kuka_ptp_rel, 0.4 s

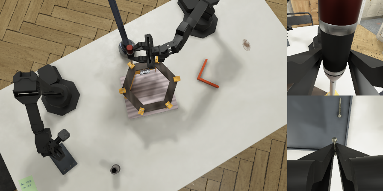R joints -26 -3 130 0 53 -132, 316 -596 46, 0 0 -100, -96 -27 0, 2. L joints 63 5 87 69 54 101, 154 -48 349, -41 -86 -31, -90 43 0, 30. Camera 515 -192 1414, -16 10 -98, 50 87 0

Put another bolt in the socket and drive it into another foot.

R: PTP_REL {A1 0.00, A2 -0.02, A3 -0.05, A4 -0.01, A5 0.01, A6 0.00}
R: GRIP(0.0)
L: PTP_REL {A1 0.00, A2 -0.12, A3 0.50, A4 0.29, A5 0.01, A6 -0.53}
L: GRIP(25.3)
